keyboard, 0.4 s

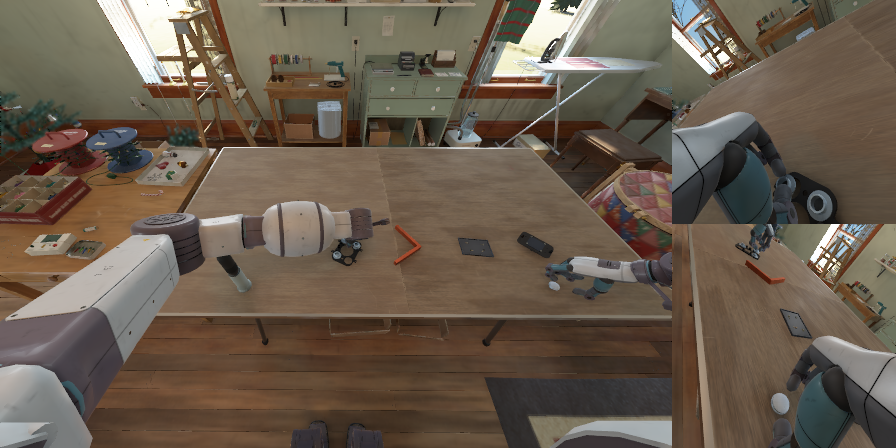R 757 704 322, 1 100 0, -71 1 71, 26, tips 24 26 133, 25 90 135, 9 54 92. L 34 708 517, 1 100 -1, 42 -1 -91, 5, tips 24 -39 133, 27 -72 136, 9 -56 78. Base. Head 0 50. Camera 1492, 0 77 64, 100 0 0

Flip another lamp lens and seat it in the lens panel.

R> x1 L> d1 f3 w1 i1 l1 x5
